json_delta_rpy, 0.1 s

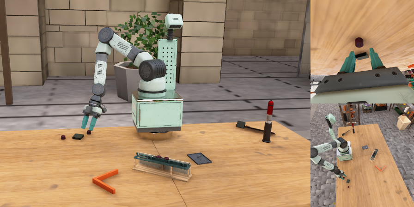R -46 -389 44, 38 -32 -87, 64 77 0, 44. Camera 1820 -398 693, -94 20 -26, 20 98 3

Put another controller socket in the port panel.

{}
